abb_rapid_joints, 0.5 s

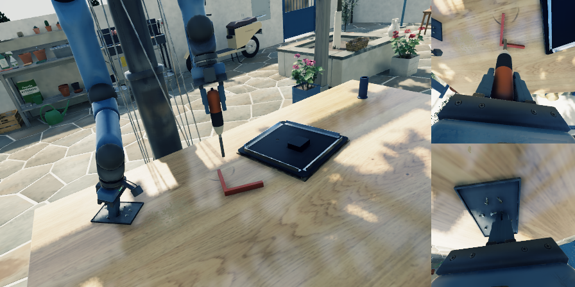R joints 10 6 75 -16 -89 120, 410 -335 779, -19 -25 -95, 79 -62 0, 2. L joints -22 14 113 -1 -110 0, 511 40 1046, 28 -11 -95, 38 93 1, 39. Torso joints 776. Base. Camera 1183 -272 1342, -80 35 -49, 47 87 -16
T_ROB_R: MoveAbsJ [10.0,5.5,74.5,-15.9,-88.7,119.6], vmax, fine, tool0;
T_ROB_R: g_MoveTo 2.1;
T_ROB_L: MoveAbsJ [-22.4,13.8,113.4,-0.5,-109.6,-0.1], vmax, fine, tool0;
T_ROB_L: g_MoveTo 39.2;
Set_torso [775.6];
Set_base [0.0,0.0,0.0];

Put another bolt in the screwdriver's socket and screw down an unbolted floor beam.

T_ROB_R: MoveAbsJ [9.8,4.7,77.0,-15.7,-90.1,119.0], vmax, fine, tool0;
T_ROB_R: g_MoveTo 4.4;
T_ROB_L: MoveAbsJ [-22.4,13.8,113.7,-0.5,-109.9,-0.1], vmax, fine, tool0;
T_ROB_L: g_MoveTo 29.4;
Set_base [0.0,0.1,0.0];
